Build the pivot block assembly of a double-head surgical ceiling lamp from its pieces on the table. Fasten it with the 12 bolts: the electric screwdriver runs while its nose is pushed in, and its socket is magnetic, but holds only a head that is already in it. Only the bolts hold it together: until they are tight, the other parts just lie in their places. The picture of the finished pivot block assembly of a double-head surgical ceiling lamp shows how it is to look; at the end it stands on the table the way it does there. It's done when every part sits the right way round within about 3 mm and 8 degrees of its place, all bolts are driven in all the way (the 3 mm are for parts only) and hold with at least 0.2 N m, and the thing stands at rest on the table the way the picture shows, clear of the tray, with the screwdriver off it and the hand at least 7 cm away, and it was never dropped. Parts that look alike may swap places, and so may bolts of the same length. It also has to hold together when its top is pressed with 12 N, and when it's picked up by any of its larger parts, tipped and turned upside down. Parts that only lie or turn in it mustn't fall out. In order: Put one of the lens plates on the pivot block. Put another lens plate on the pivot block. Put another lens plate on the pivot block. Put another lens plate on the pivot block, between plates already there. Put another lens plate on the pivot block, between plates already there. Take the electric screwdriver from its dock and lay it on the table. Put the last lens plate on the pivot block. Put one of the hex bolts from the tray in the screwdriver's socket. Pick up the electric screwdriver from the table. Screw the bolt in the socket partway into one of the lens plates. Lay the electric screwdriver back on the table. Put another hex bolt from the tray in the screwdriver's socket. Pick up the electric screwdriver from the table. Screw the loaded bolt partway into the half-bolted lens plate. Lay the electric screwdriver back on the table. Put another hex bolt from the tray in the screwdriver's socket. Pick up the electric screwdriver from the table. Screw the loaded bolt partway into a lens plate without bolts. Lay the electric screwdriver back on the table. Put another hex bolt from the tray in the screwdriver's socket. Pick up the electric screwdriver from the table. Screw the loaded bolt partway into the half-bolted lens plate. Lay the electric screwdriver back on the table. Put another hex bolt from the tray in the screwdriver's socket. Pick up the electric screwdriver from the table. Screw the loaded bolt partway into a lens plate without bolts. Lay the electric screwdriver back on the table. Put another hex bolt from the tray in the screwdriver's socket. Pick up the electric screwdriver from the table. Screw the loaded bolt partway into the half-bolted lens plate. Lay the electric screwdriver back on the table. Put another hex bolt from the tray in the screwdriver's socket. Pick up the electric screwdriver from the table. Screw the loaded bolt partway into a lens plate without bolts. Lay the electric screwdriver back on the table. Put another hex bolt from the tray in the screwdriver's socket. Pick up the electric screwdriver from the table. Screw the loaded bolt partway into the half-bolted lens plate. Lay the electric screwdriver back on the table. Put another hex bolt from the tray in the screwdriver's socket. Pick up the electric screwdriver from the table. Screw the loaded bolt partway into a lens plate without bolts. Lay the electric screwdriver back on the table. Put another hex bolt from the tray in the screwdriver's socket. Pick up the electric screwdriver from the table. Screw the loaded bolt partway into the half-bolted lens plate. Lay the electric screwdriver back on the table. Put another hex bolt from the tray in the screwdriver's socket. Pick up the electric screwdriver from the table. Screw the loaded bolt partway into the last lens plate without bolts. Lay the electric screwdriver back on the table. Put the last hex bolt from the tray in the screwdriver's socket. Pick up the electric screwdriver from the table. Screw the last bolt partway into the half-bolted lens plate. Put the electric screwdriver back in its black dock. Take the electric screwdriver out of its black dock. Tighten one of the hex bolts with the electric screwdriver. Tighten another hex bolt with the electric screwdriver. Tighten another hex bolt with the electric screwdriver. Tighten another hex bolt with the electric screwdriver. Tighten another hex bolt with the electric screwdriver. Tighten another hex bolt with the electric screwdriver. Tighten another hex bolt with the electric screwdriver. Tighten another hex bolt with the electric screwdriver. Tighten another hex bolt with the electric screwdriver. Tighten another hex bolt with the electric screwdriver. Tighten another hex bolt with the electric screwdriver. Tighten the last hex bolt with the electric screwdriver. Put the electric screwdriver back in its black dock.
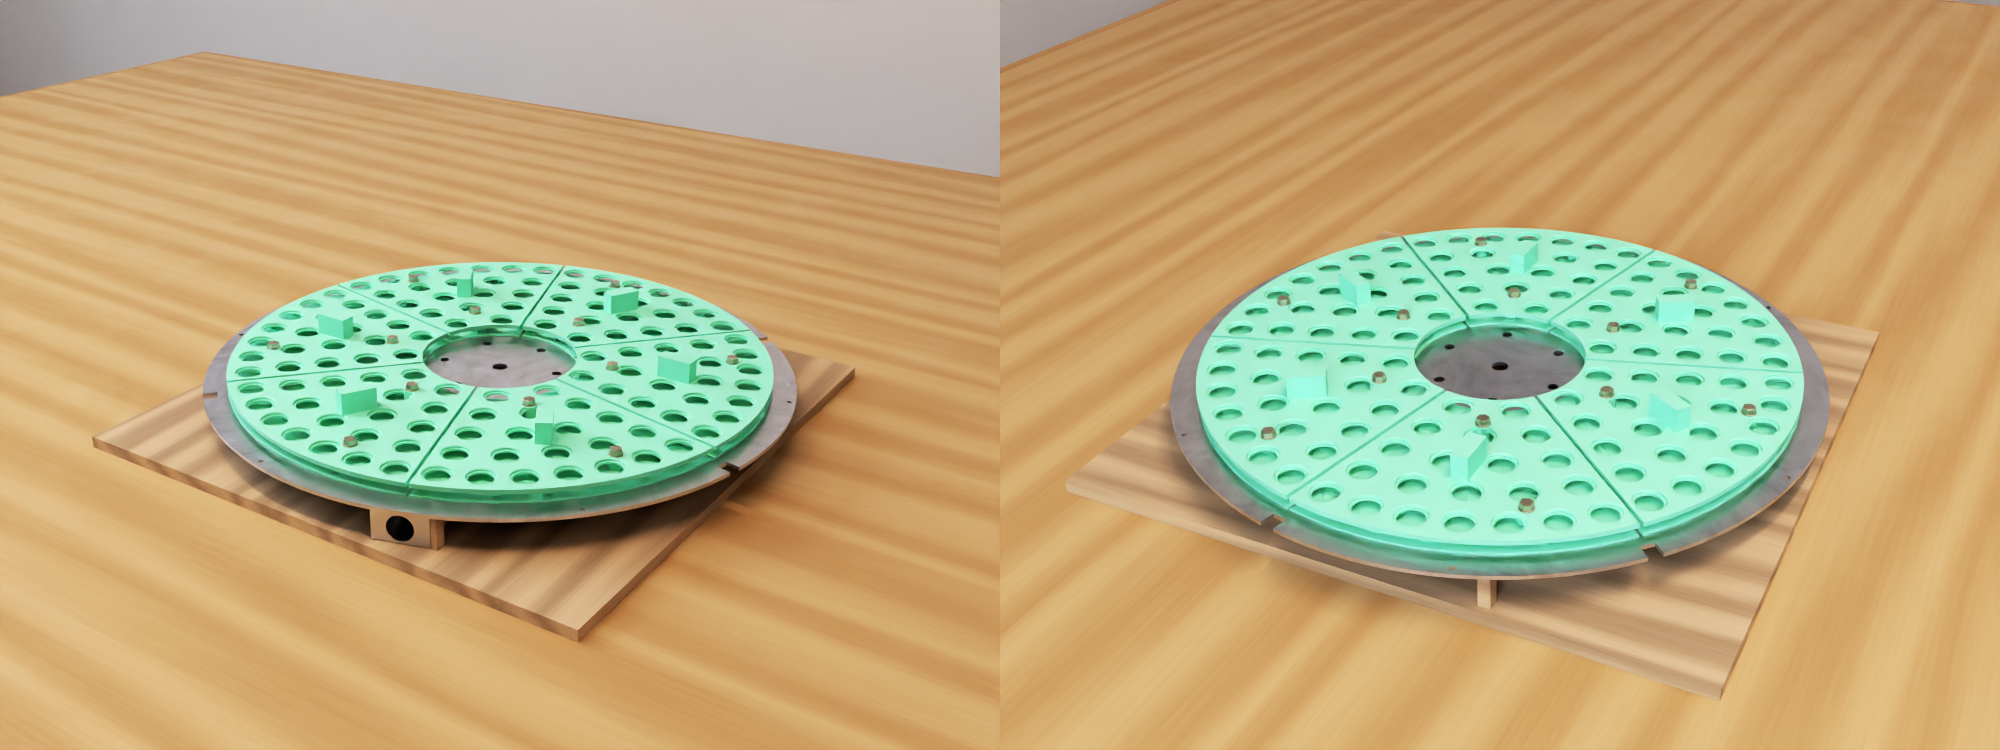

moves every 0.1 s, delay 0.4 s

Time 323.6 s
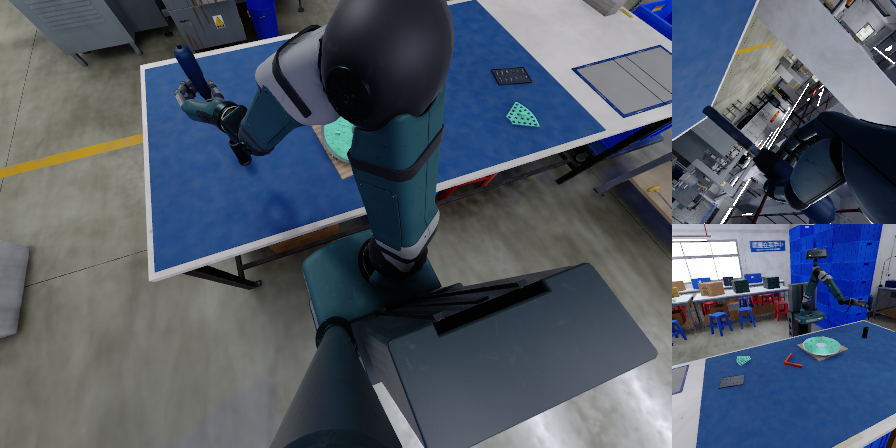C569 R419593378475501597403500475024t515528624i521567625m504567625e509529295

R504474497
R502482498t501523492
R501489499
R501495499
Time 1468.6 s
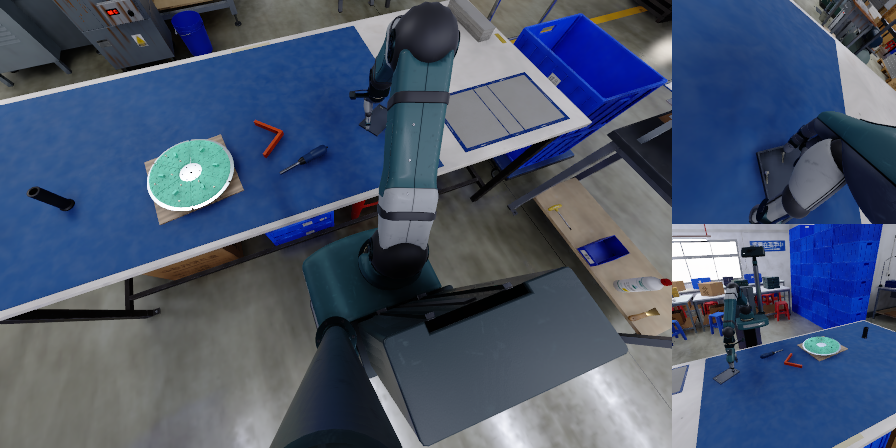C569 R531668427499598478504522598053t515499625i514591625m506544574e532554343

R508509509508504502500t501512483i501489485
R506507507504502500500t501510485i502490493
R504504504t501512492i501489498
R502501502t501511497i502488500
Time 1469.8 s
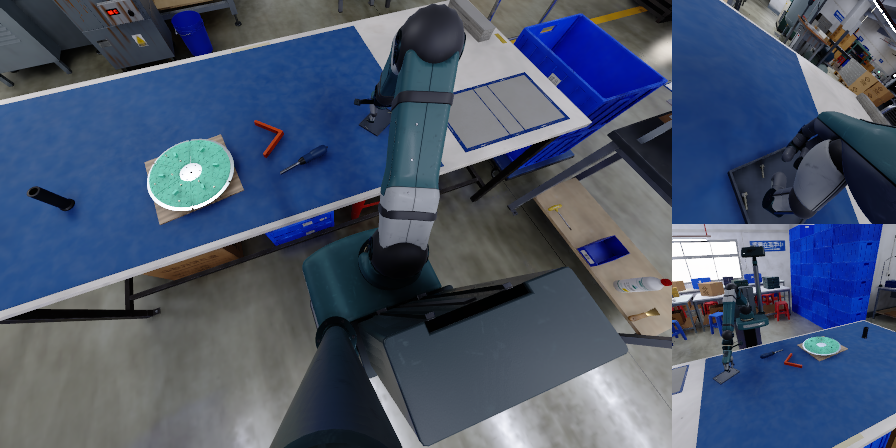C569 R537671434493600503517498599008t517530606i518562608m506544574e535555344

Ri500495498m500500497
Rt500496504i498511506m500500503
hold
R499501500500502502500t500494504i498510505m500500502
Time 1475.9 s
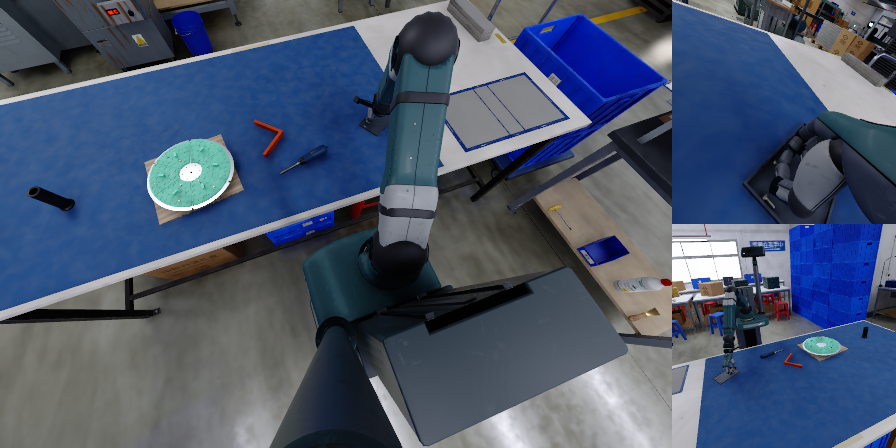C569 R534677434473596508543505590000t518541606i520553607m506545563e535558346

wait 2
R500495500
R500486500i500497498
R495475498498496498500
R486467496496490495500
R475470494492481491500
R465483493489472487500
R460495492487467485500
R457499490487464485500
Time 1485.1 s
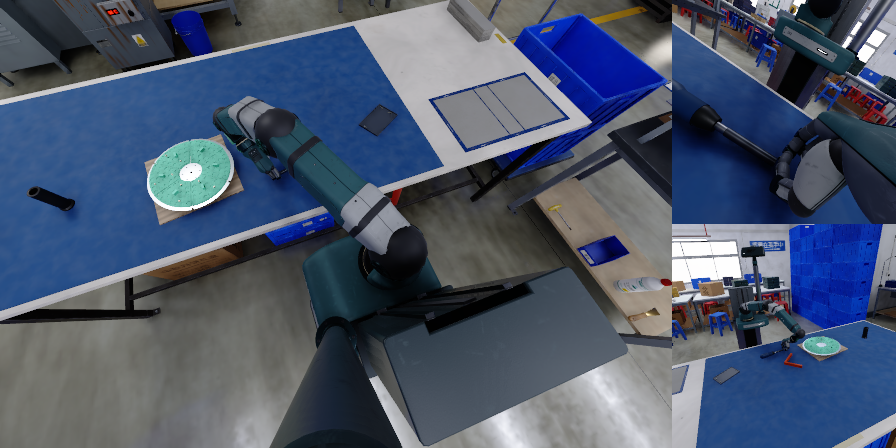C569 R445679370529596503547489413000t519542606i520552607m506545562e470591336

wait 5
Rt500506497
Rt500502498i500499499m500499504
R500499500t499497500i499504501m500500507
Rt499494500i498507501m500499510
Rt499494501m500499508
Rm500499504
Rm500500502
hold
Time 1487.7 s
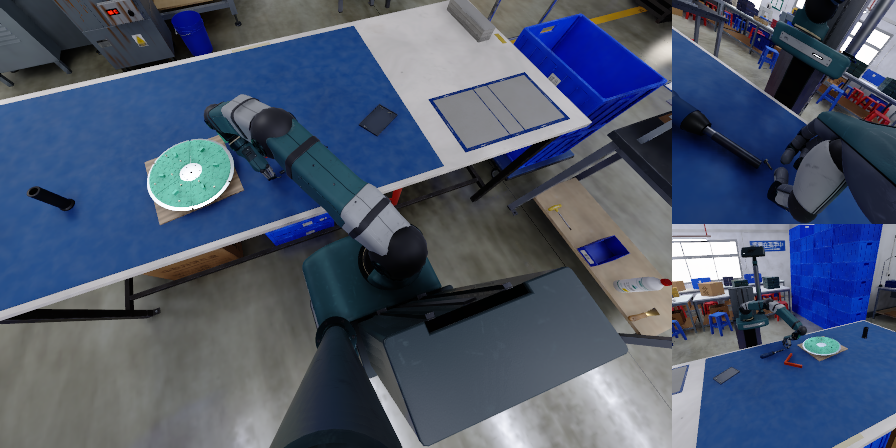C569 R442673369529596504549489414000t517536607i518559608m506543574e469589334

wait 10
R500498500
R500491499
R501483499502501500500t500498500i500501500
R501479499510508499500
R502480499520517498500i500501500
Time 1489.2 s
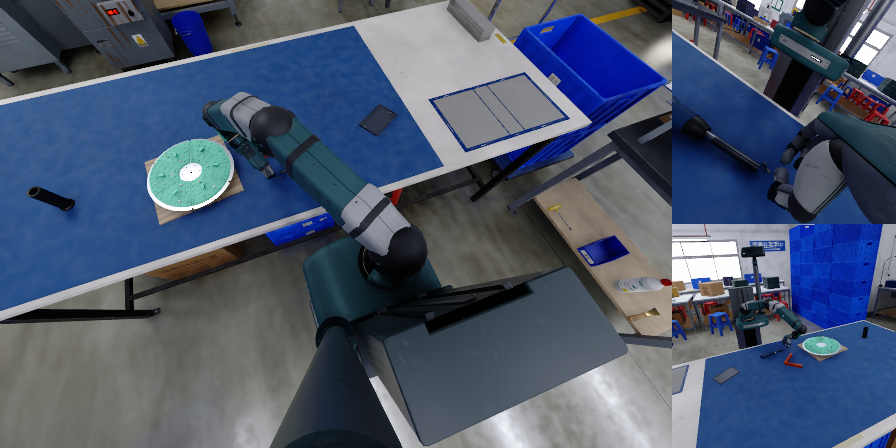C569 R442672369529596504549489414000t517536607i518559608m506543574e469588334

R502487498527525498500
R502495498529530500500
R502500499529534501500
R503500500527536503500
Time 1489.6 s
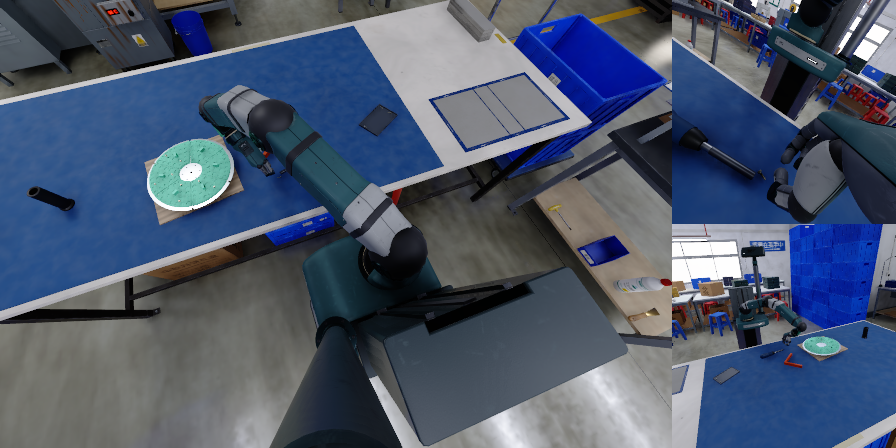C569 R442666368530595508545494411002t517534606i518559608m506543574e471582333

R503499501525537505500
R503499502523539507500
R504499503521540509500
R504499504519541511500
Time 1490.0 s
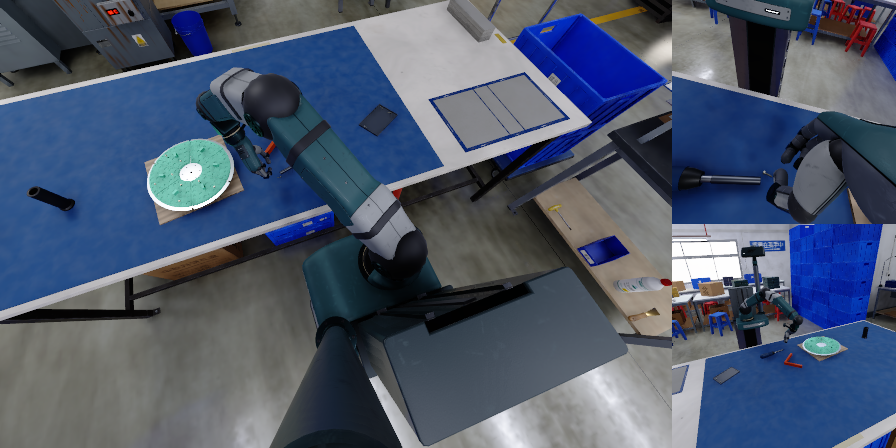C569 R443663368540586531506532405003t517534606i518560608m506543574e475567327

R504498504517542512500
R503498503515543514500
R504498503513543516500
R505498503511543518500
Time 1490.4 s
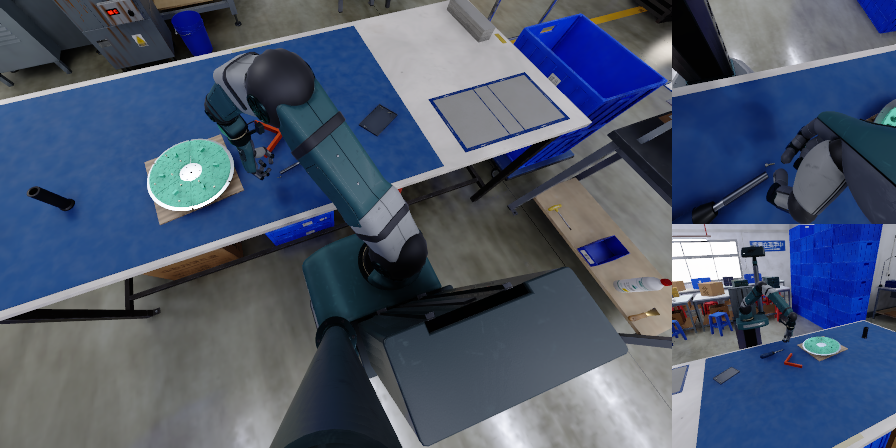C569 R444663369552578534455559433003t517534607i518560608m506543574e482555323

R505498502509543520500
R505498502508542522500
R506498502506541524500
R507499501504540526500
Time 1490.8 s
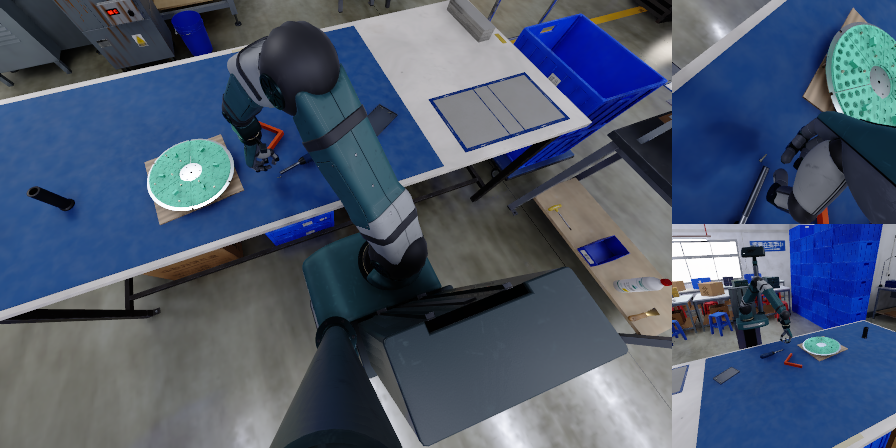C569 R446662369553583518418556488003t517534607i518560608m506543574e490546319

R507501501503536525500
R506505501502530524500
R505513501501521518500
R504520500500513511500
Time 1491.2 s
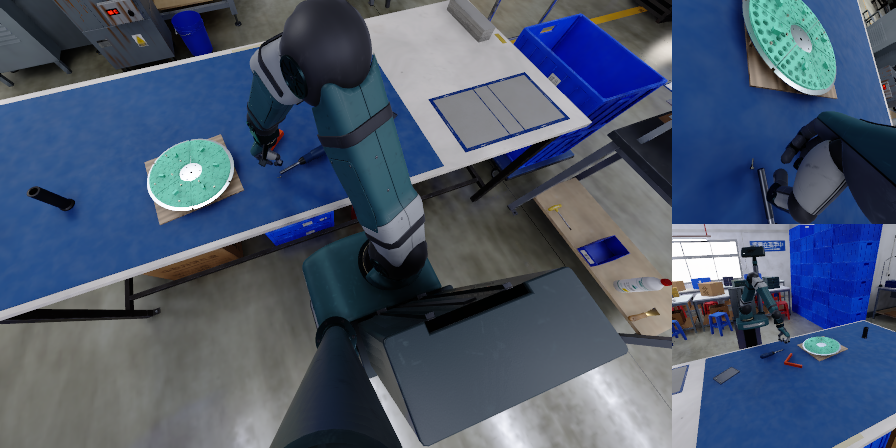C569 R448662370531595501416527546003t517534607i518560608m506543574e498539314

R502521500500506505500
R501516500
R501508500
R501503500500500500500
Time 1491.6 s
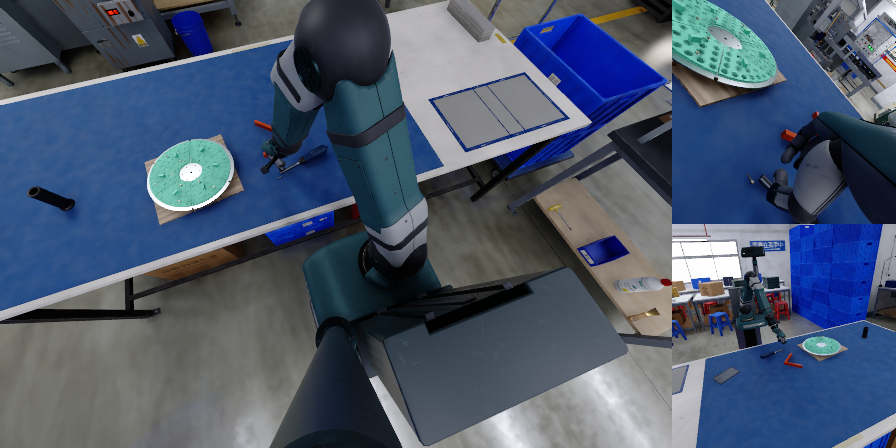C569 R449664370498600497440501580003t517534607i518560608m506543574e501538314

hold
hold
hold
hold
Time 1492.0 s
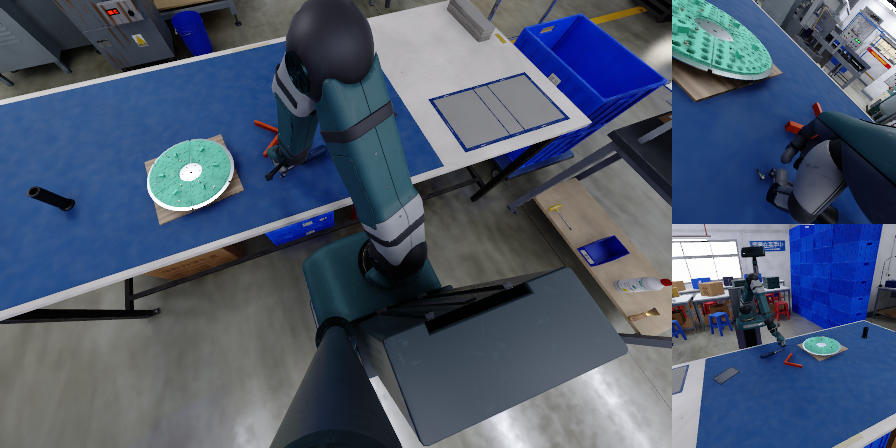C569 R449671370493600498444498583003t517534607i518560608m506543574e498541318

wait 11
R501500499499502501500i500501500
R503501498498505503500
R504502497498506504500
R504502497498506504500
R503502498498504503500
R502501499499502501500
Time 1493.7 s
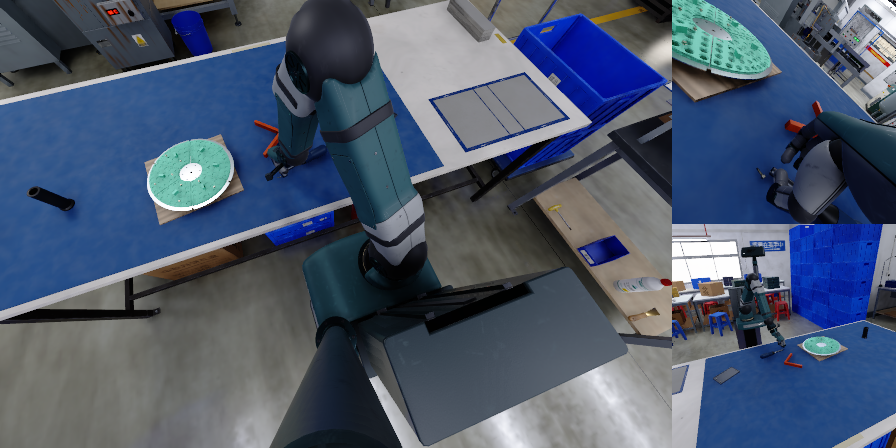C569 R449671369492600497446498584003t517534607i518560608m506543574e498541318

hold
hold
hold
hold
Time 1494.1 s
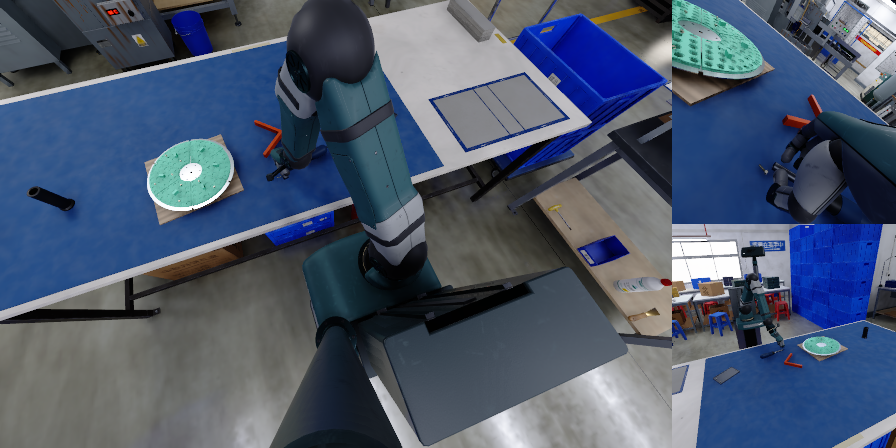C569 R451672368487599495452498588004t517533607i518561608m506543574e498541318

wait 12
R499501500
R494505499500499500500
R490510499500498500500
R490513499500498500500
R492513499
R495512499
R498510499
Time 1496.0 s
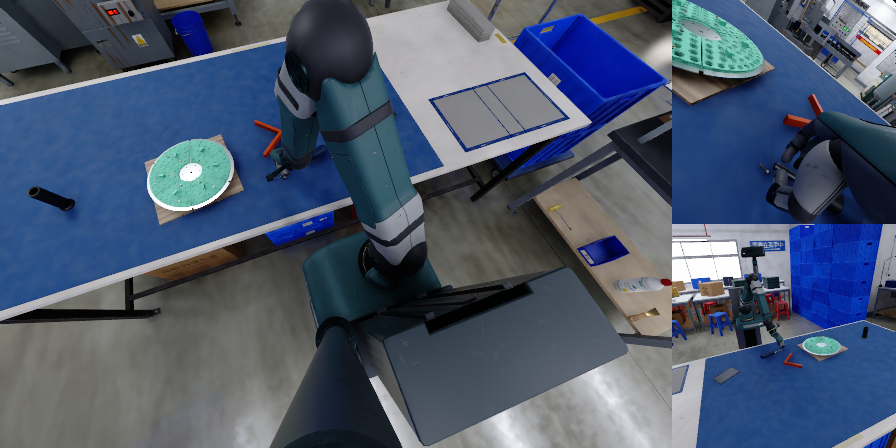C569 R450673368487599495452498587004t517533607i518561608m506543574e497542319

R499508499
R499505500
hold
hold
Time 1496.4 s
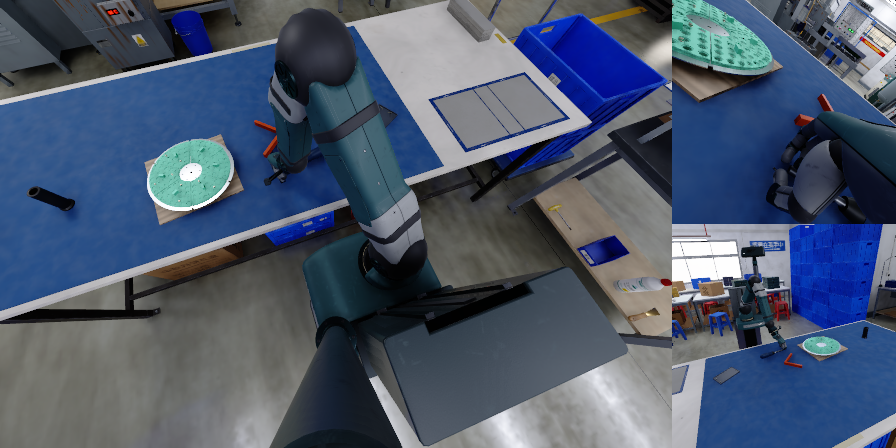C569 R446678368487599494450498587004t517533607i518561608m506543574e493546321

hold
hold
hold
Rt501499501
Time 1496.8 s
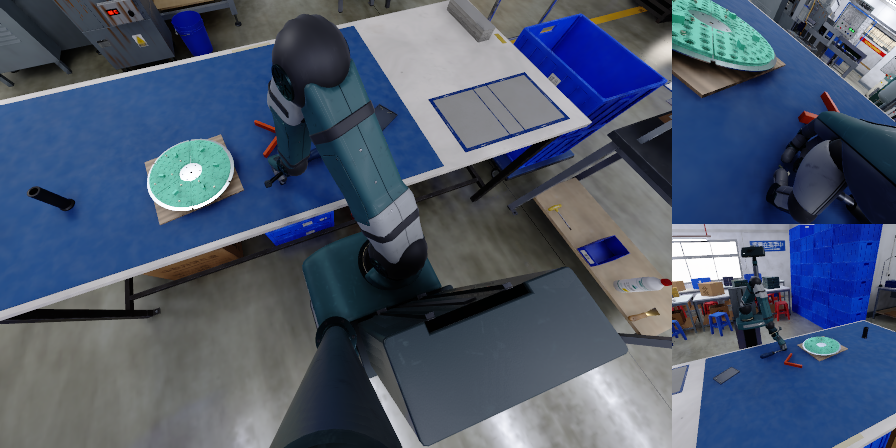C569 R446680368487599494450498586004t517533606i518561608m506543574e492547323

hold
Rt501501501i500498500
Rt501502499i500498499
Rt501504498i501496498m500500497
R500502500t500504498
Rt500503499i500497499m500500497
Rt500502500m500500497
Rm500500497
Rt500502500i500499500m500500497
Ri500498500m500500497
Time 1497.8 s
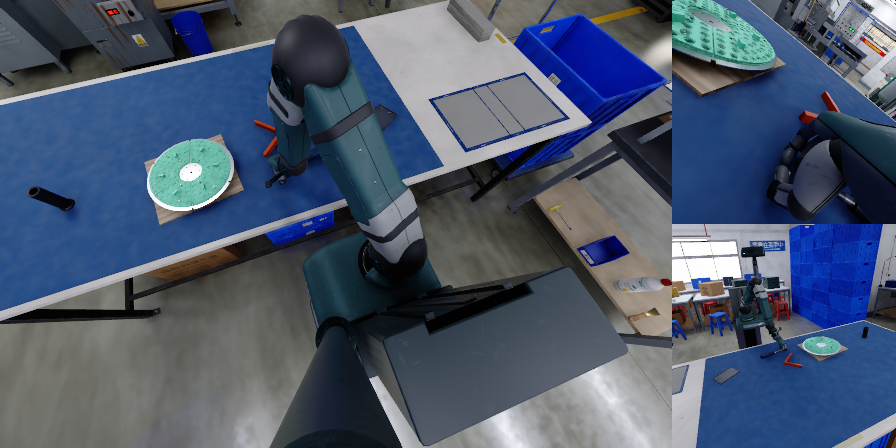C569 R446681368487599494450498586000t518537604i519557606m506543571e492548323

Rt500502500m500500497
Ri500498500m500500497
Rt500502500m500500497
Ri500498500m500501498
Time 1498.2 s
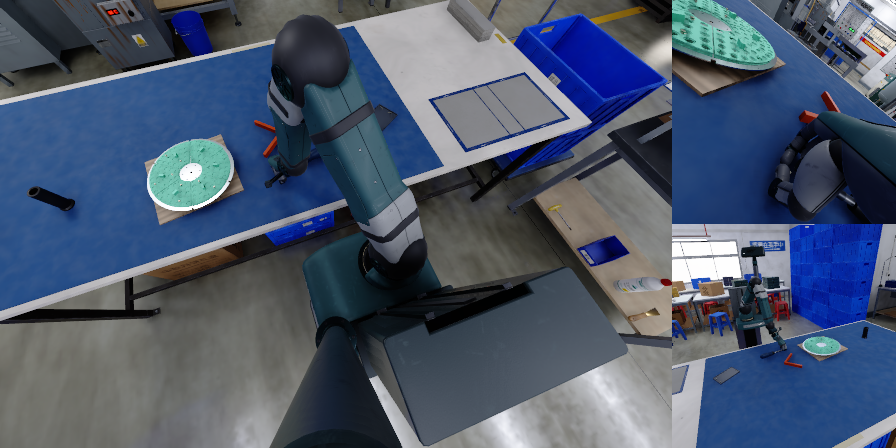C569 R446681368487599494450498586000t518539604i519556606m506543568e492548323

Rt500502500
Rm500501499
Rt500503499i500498499m500501499
hold
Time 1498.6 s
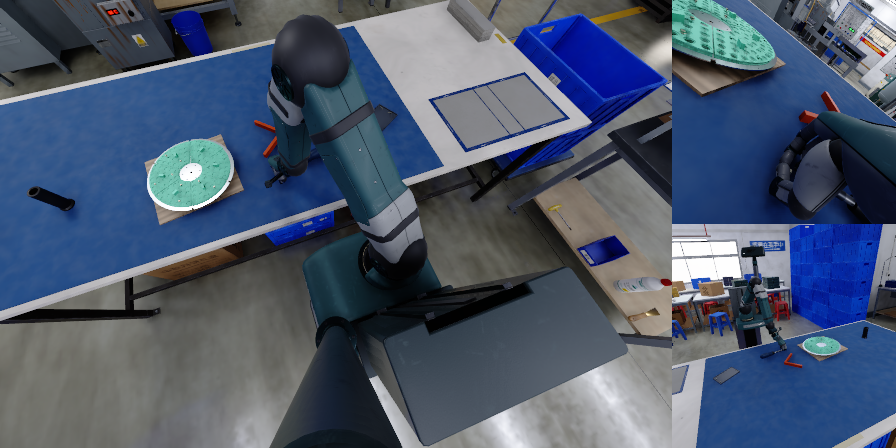C569 R446681368487599494450498586000t518540605i519554606m507543564e492548323

hold
R500500500
R501497500
R501494500i500497499
R500493500
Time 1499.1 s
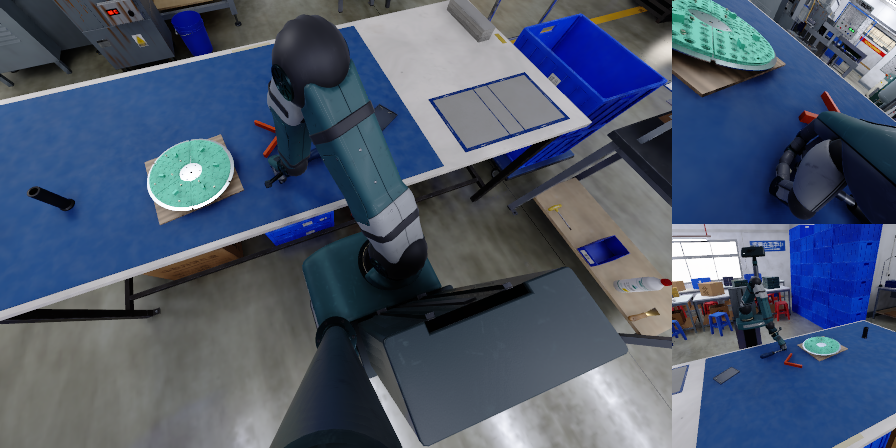C569 R446681368487599494450498586000t518540605i519554607m507545563e492548323

R500494500
hold
R500499500
R500500500500499500500
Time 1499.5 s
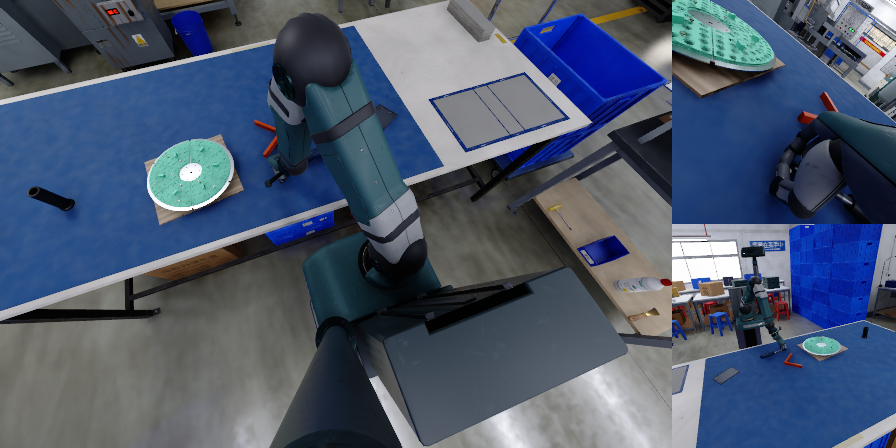C569 R446679368487599494450498587000t518541605i519554607m507545563e493547322

hold
R500500500500500500500
hold
hold
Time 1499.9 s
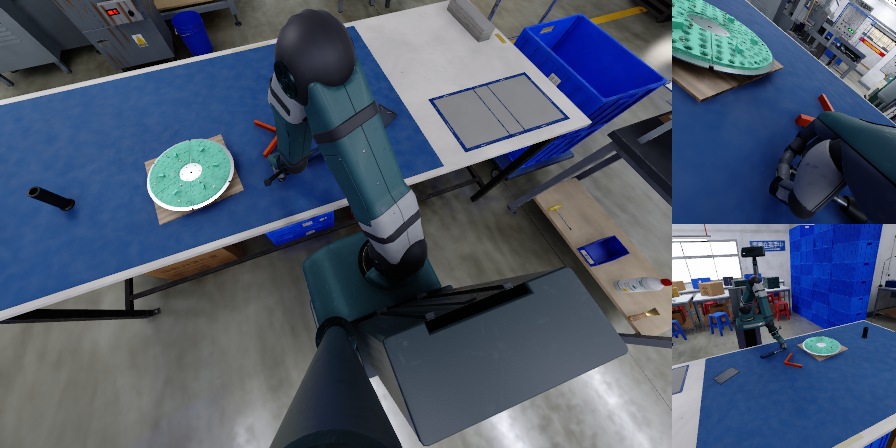C569 R446678368487599494450498587000t518540605i519554607m507545563e493546321

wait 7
R497495504501500501500
R493490510503499501500
R488489517505498502500
R484492523506498503500
R486499520505499502500
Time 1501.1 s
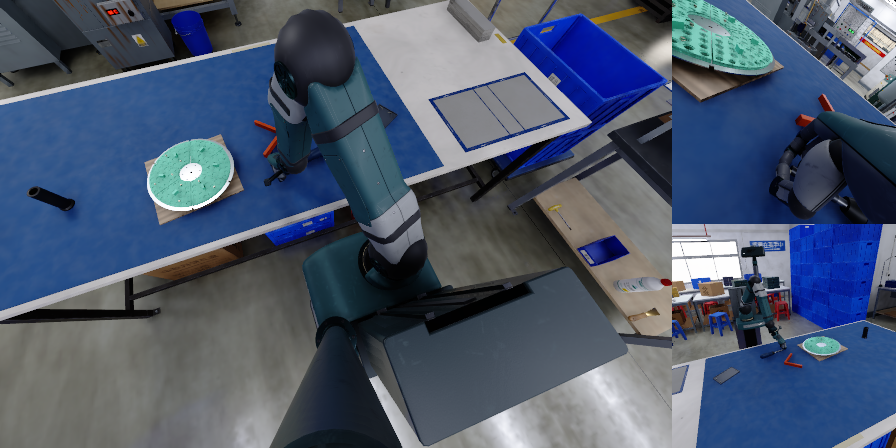C569 R446678368487599495450498586000t518540605i519554607m507545563e493546321

R491504513503499502500
R496504505
R499502502501500501500
hold
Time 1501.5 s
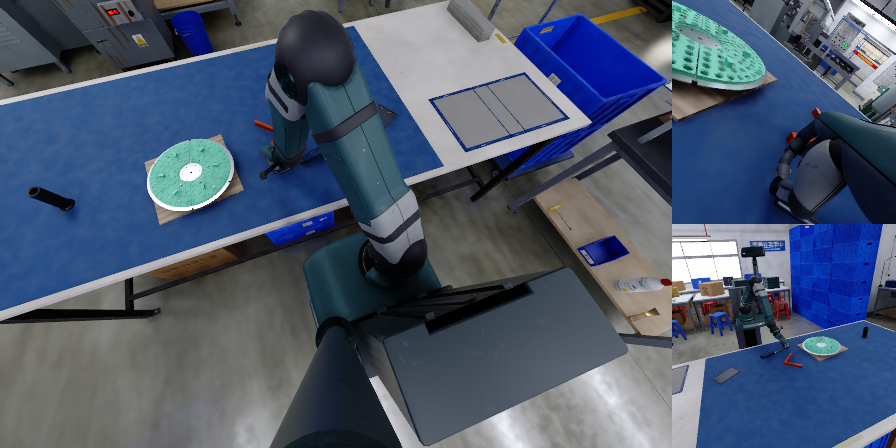C569 R441674376484599501448491585000t518540605i519554607m507545563e493546322

hold
hold
hold
hold
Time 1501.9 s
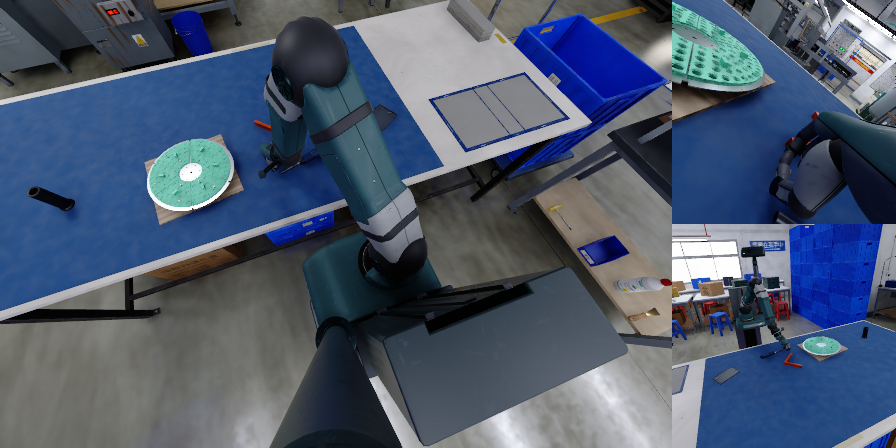C569 R439676378483598503448488584000t518540605i519554607m507545563e492549324

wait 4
Rt501504498i501496498
R501500498498500498500t501506497i501495497
R503501495495500496500i501494497
R504502493493501495500
R504503493492501495500
R504503493492501494500
R504503492492500494500
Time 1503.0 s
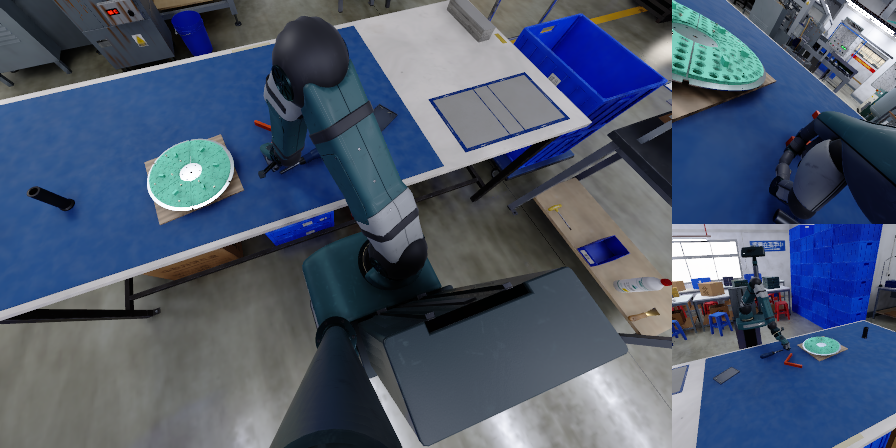C569 R439676377485599501448491585000t518541605i519553607m507545563e492548324

R504503492492501494500
R505503492492501494500
R505502492492501494500
R504502492493501494500
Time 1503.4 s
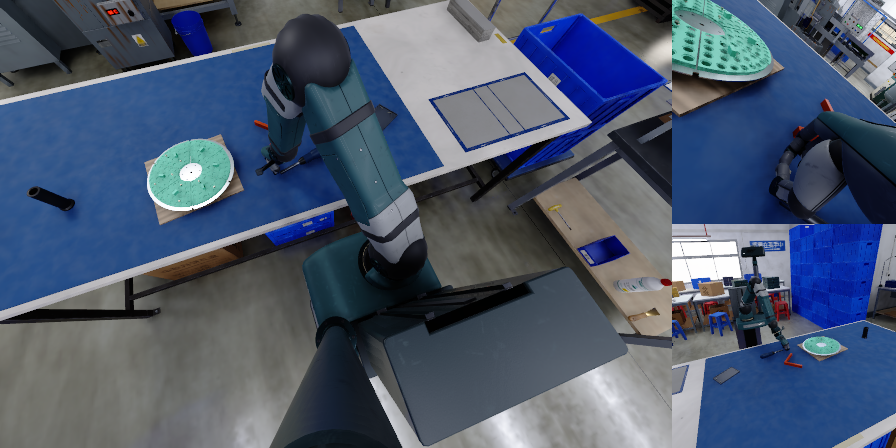C569 R441677374492599490448504586000t518540606i519553607m507545563e492548323

R504503495494501495500
R504504498496501497500
R504502500498501498500
R504501501
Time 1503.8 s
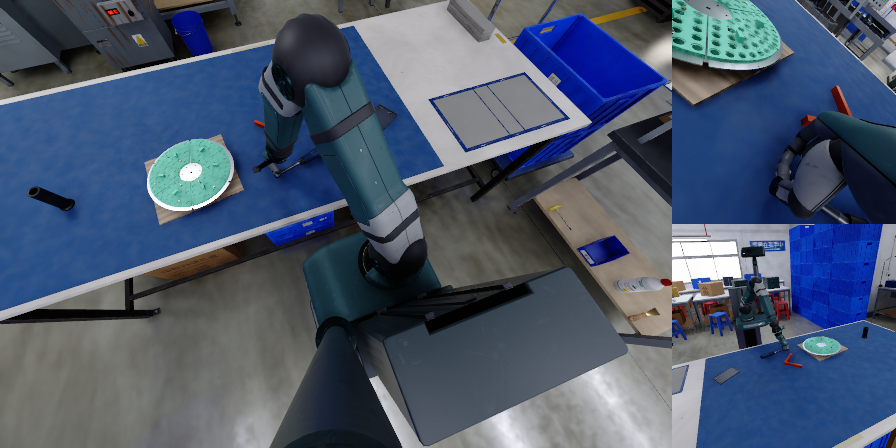C569 R444678370500598479451518585000t518540606i519553607m507545563e492547322

hold
R502501501
hold
R502500501
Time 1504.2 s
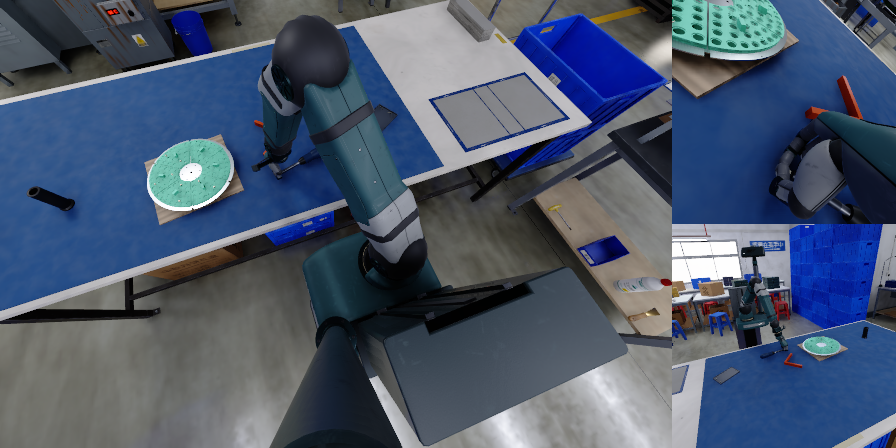C569 R445679369504596474452525584000t518540606i519553607m507545563e492548323

R502500501504499503500
R501500500509499507500
R501500499512498509500
R501500499513498510500
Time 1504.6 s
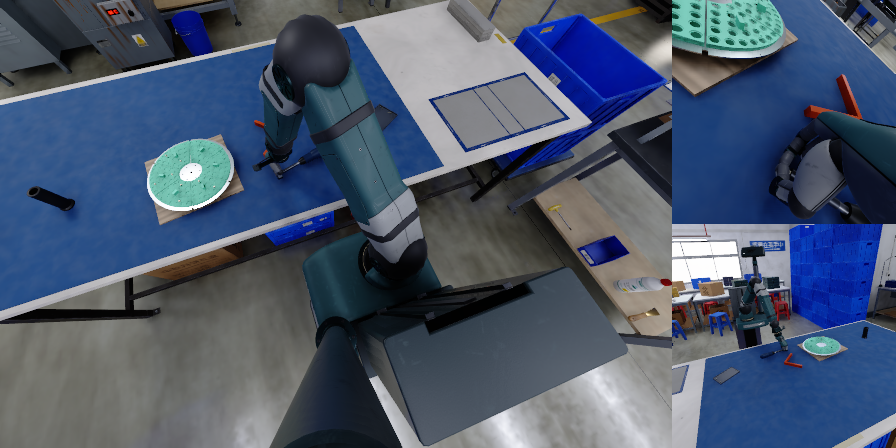C569 R446679369504597474452525584000t518540606i519553607m507545563e492548323

R501500499514498510500
R501500499514498510500
R501500499514498510500
R501500499513498509500
